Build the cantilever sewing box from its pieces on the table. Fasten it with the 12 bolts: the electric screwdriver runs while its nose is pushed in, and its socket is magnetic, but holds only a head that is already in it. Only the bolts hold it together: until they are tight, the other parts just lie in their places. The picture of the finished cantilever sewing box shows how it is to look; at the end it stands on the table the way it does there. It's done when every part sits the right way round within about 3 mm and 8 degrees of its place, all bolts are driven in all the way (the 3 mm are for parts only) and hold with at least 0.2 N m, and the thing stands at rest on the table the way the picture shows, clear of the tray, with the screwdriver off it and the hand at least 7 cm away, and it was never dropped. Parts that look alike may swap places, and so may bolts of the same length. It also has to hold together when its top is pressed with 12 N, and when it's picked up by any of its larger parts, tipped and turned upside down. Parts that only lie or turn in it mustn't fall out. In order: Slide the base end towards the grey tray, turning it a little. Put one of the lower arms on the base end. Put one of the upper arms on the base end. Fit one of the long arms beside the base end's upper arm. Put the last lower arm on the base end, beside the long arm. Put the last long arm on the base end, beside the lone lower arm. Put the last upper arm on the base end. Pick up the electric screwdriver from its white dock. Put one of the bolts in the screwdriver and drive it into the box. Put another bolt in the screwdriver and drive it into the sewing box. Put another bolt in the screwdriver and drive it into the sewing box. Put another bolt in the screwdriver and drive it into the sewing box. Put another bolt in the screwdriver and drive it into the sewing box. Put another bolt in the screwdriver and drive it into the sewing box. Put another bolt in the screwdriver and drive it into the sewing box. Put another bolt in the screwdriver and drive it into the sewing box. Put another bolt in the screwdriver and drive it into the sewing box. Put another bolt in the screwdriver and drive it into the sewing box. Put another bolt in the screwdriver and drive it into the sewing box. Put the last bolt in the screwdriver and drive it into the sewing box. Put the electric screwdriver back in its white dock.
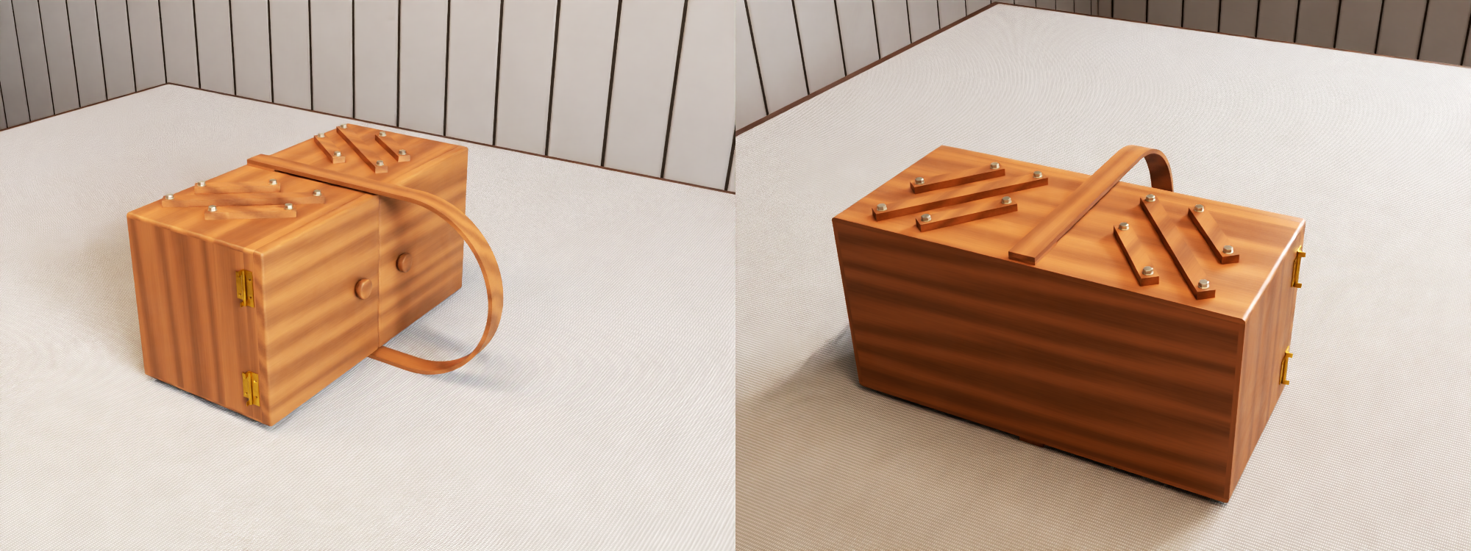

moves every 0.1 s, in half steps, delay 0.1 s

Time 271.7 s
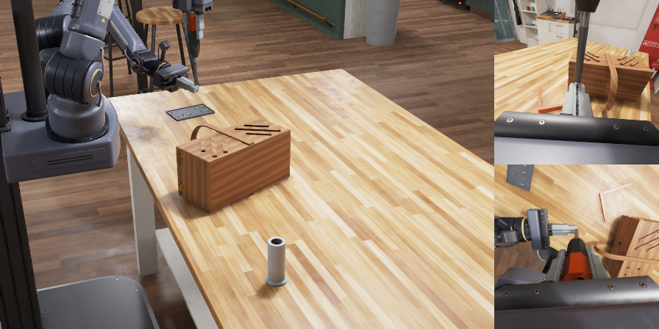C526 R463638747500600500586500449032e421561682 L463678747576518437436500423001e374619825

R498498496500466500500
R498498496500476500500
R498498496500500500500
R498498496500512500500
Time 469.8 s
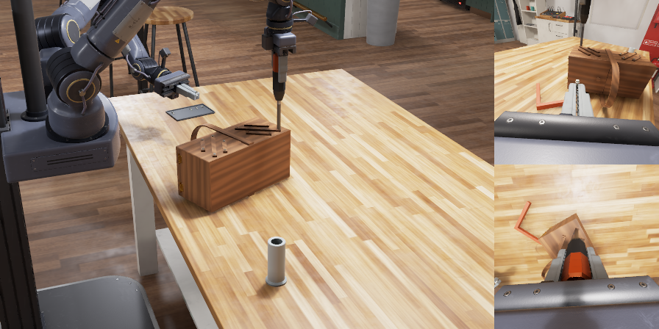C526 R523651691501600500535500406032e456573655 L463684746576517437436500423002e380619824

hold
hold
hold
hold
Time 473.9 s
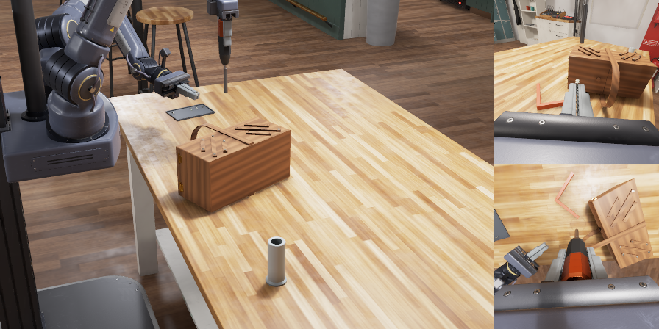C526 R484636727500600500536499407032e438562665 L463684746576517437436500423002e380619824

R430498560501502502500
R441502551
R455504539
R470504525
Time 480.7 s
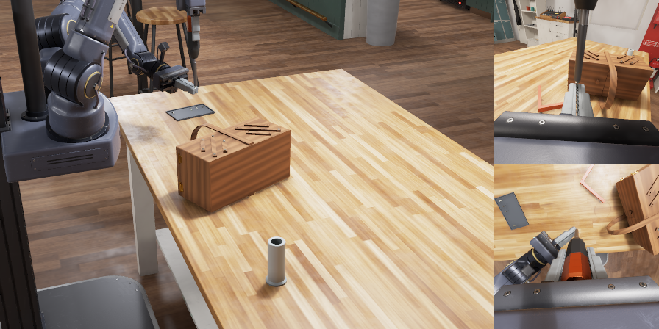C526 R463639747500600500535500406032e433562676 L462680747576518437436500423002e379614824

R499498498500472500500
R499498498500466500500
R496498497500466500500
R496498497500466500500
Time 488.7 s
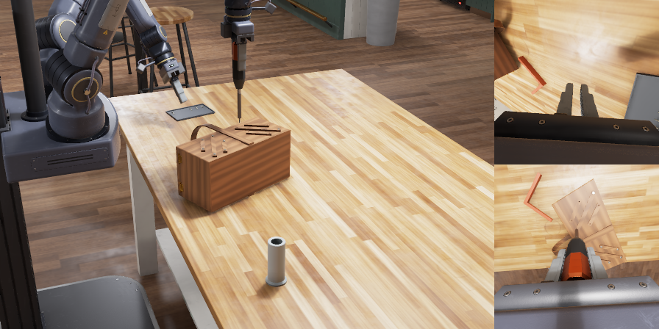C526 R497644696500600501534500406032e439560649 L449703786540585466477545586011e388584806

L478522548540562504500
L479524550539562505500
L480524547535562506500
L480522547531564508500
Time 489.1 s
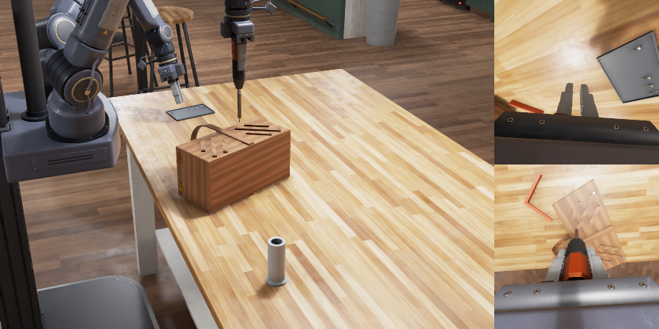C526 R497644696500600501535501406032e439560649 L445708797526594479522516596011e395582802

L480520544529566512500
L479522542528568515500
L482522543525564514500
L483524545521558514500
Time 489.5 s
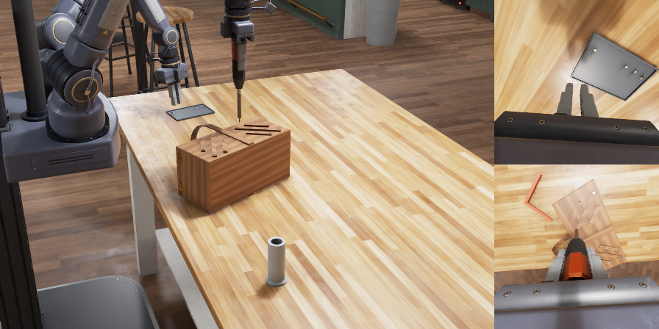C526 R497644696500600501535501406032e439560648 L440713807510599492567500575011e403584798

L485524540513538511500
L486526530505516506500
L489518517
hold
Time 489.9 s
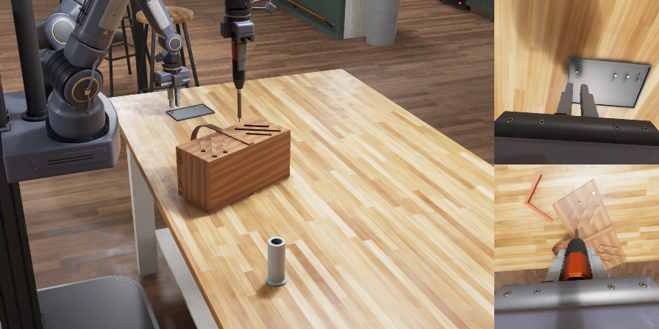C526 R497644696500600501535501406032e439560648 L437719816500600500586500551011e408589799

hold
L499498498
R499496498
hold
L499498498
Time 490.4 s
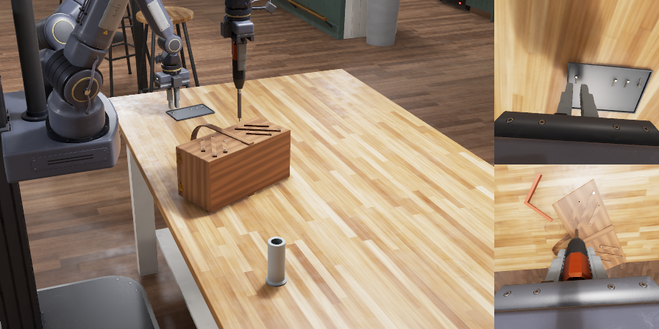C526 R497644696500600501535501406032e439560648 L437720817500600500586499552011e408590800

hold
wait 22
R495500496 L500504500
R491504496 L502512499
R491504496 L502516499
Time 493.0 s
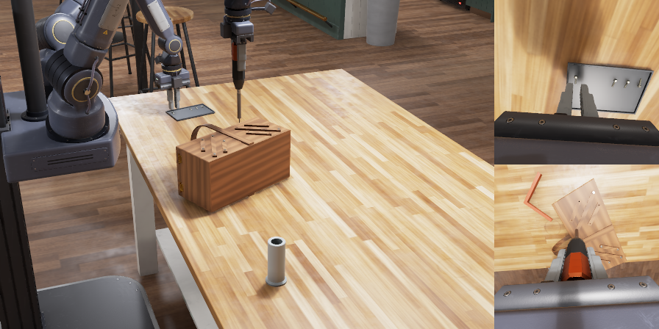C526 R496645696500600501535501406032e439560648 L437721817500600500586499552011e408591800

R491504496 L501512497
R492504497 L499508498
R495502498 L497506499
R496500497 L497504499
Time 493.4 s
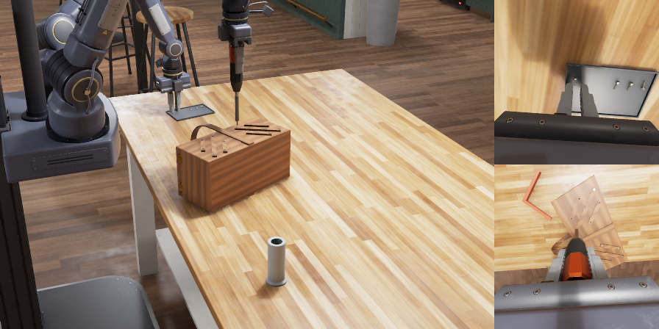C526 R495646695500600501535501406032e438560648 L437724816500600500586499552011e410593800

R498500496 L499504498
L499504498
L497504499
L497504499
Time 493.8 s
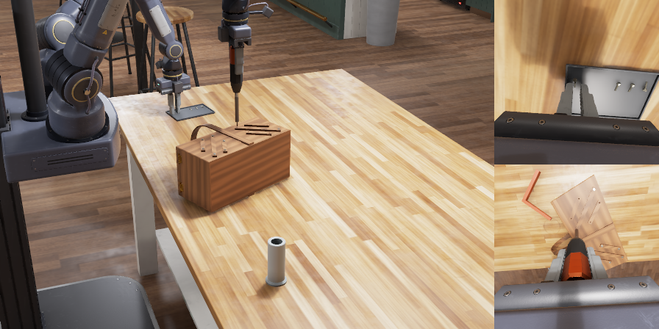C526 R495647695500600501535501406032e438560648 L437725816501600500586499552011e410594801

L499504498
L499502498
L499502498
L499502498
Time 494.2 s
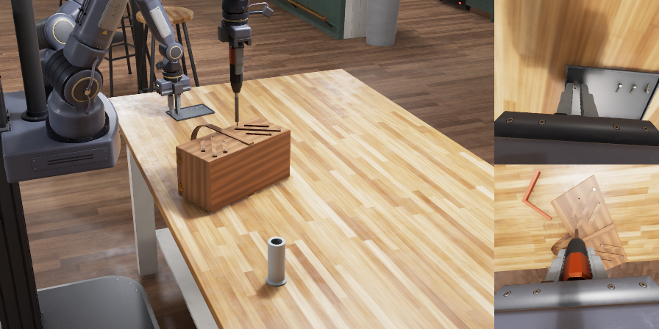C526 R495647695500600501535501406032e438560648 L437726816500600500586499552011e410595801

hold
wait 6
L499502498502500499489
R497498499
R496500497
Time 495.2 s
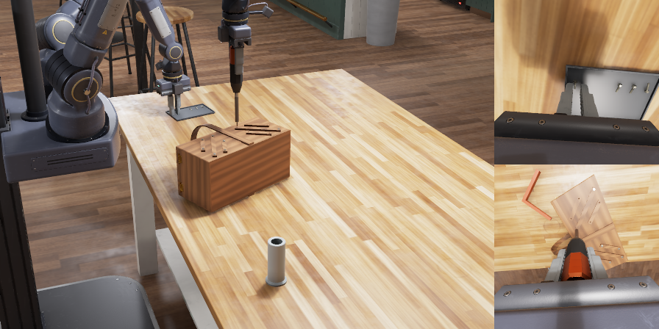C526 R495647695500600501535501406032e438560648 L437726816501600501586499552011e411595801

hold
R499496498
L503502501499500498500
hold
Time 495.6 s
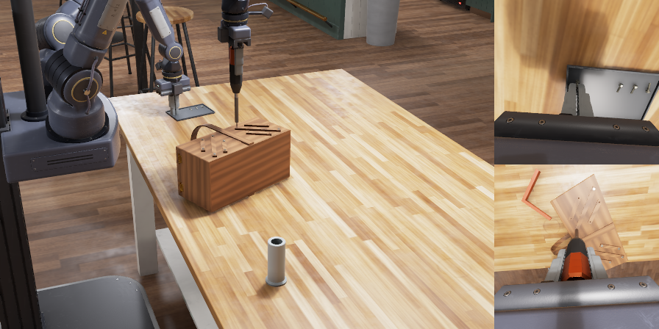C526 R495647695500600501535501406032e438560648 L437726816500600501586499552002e411595801

R497498499
R496500497
R499502498
R499502498
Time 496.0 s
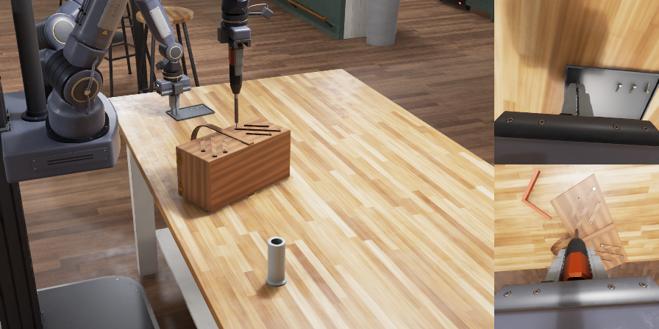C526 R494648695500600501535501406032e438560648 L437726816501600500586499552002e410595801

R497502499
R497502499
R498500501
R498502501
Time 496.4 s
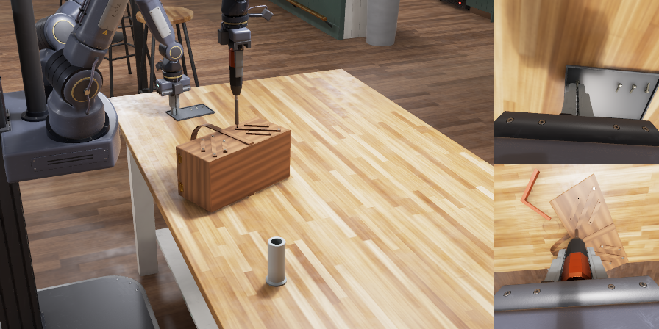C526 R495649695500600500535500406032e439560648 L437726816501600500586499552002e410595801

R498502501
hold
R497498499
R497498499
hold
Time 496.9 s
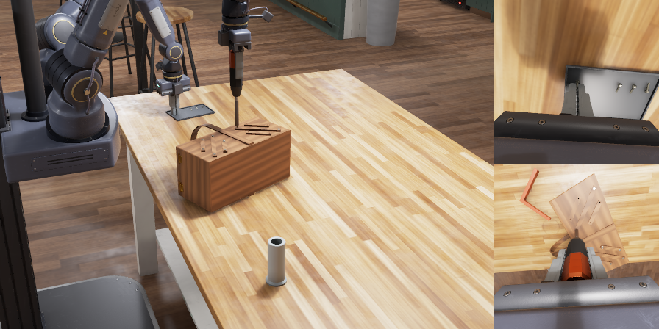C526 R495650695500600500535500406032e439560649 L437726816501600500586499552002e410595801

hold
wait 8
R497500499 L499494498
R497502499 L500480496499498498500e499484489
R499504498 L504468486495482494500
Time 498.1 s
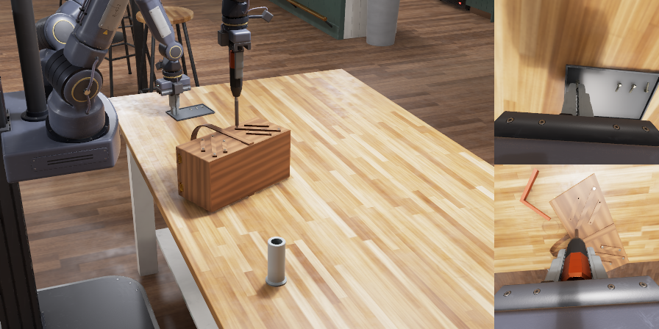C526 R495650695500600500535500406032e439560648 L438725816501600500585499552002e410595801

R498508496 L508468477487458489500
L512472471481440485500
R498506496 L514472466476432485500
R498506496 L516474462473434487500
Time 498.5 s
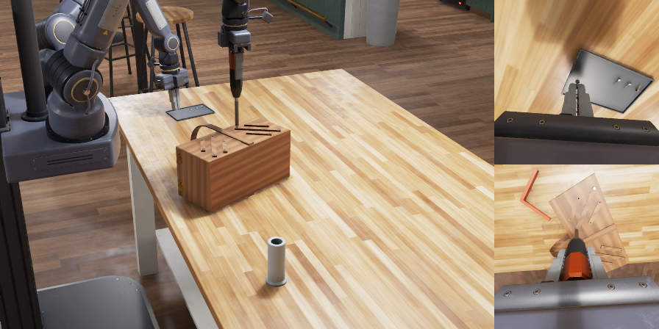C526 R495650695500600500535500406032e439560648 L440719811511599492562500578002e405590802

R498508496 L516474458469432489500
L516472453466432491500
L516472453464436492500
R497508499 L517472450461436495500
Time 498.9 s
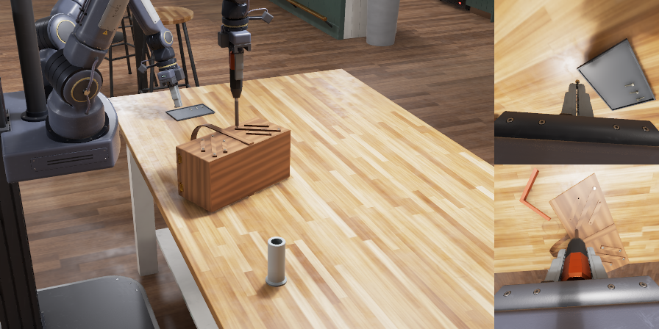C526 R495651695500600500535500406032e439560648 L443713802527594478516518597002e396588805

L519472450458438497500
L520472449455440501500
L519472450454442502500
R496508497 L518470448452444503500
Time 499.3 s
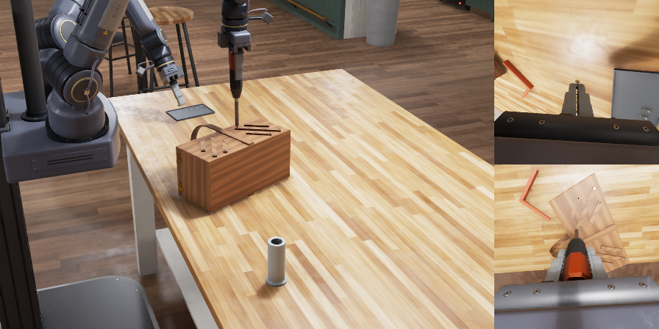C526 R495651695500600500535500406032e439560649 L448707791541584466471548583002e388588809

R496510497 L519472450451446506500
L518472448446448508500
R497510499 L517472446444450509500
R497510499 L515472447442454510500e486524516
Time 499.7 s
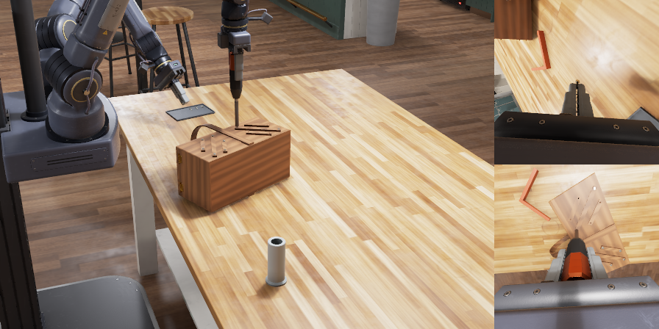C526 R495651695501600500535500406032e439560649 L452702781554571455441570540002e382592813

L515472447439456514500
R499512498 L516472449439460514500
L517474450439462517500
L517474450437464517500
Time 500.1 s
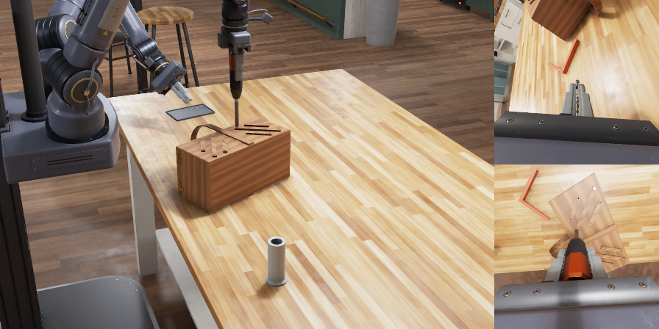C526 R495651695500600500535500406032e440561649 L455696769564554446429569485002e380597817

L516474453435468518500
R496510497 L514474454433472519500
L514474454433476519500
L513472452433480519500
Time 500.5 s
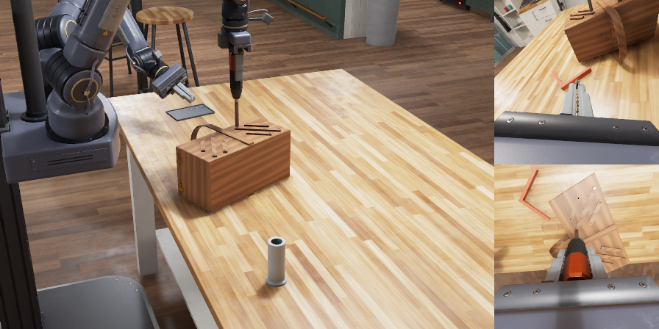C526 R495651695501600500535500406032e440561649 L459691759571535439430539440002e380605820

L513472452435484518500
L512474458453488514500
L511474460475494509500
L507482474493498504500
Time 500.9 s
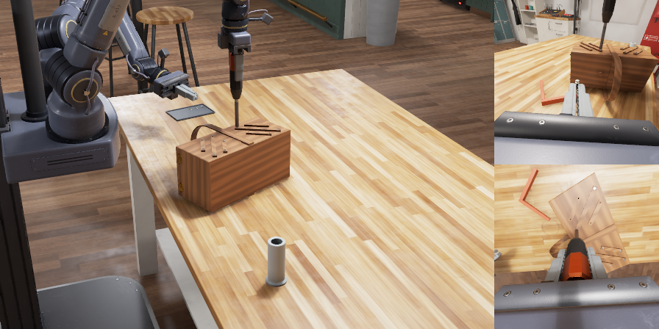C526 R495651695500600500535500406032e440561649 L462685749575518437436501423002e383615823

L501490486
hold
hold
hold
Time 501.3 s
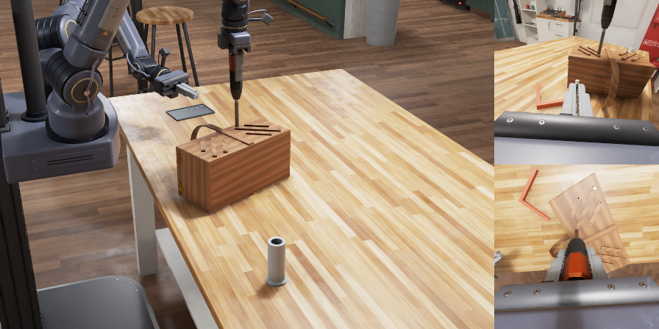C526 R495652695501600500535500406032e440561649 L463683747575518437436500423002e384615822

hold
hold
hold
hold
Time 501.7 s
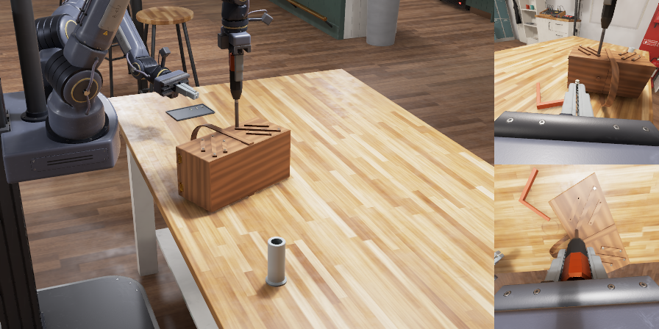C526 R495652695501600500535500406032e440561649 L463684747575518437436500423002e384615822

hold
hold
hold
hold
